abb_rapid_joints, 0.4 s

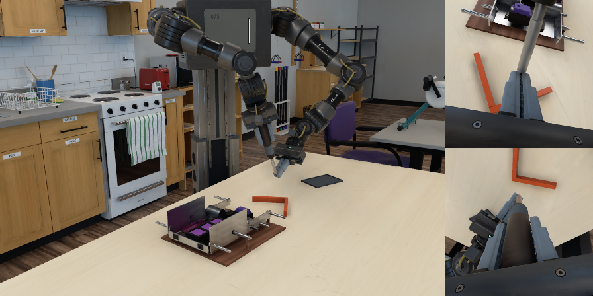R joints 85 10 -111 84 -51 16 -5, 485 2 259, -23 36 -91, -18 -93 -32, 30. L joints 50 34 -117 97 17 -19 -123, 442 69 114, 43 -68 -60, -85 -53 0, 2. Torso joints 929. Base. Camera 1773 -568 602, -92 30 -26, 31 95 -2
T_ROB_R: MoveAbsJ [85.1,9.7,-111.1,83.9,-50.8,16.0,-5.2], vmax, fine, tool0;
T_ROB_R: g_MoveTo 30.1;
T_ROB_L: MoveAbsJ [49.7,34.0,-116.9,96.7,16.7,-18.6,-123.2], vmax, fine, tool0;
T_ROB_L: g_MoveTo 1.6;
Set_torso [929.5];
Set_base [0.0,0.0,0.0];

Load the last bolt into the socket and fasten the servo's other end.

T_ROB_R: MoveAbsJ [85.2,9.8,-111.1,83.8,-50.9,16.6,-5.2], vmax, fine, tool0;
T_ROB_R: g_MoveTo 0.1;
T_ROB_L: MoveAbsJ [49.9,33.9,-116.8,96.9,16.4,-19.0,-123.0], vmax, fine, tool0;
T_ROB_L: g_MoveTo 0.0;
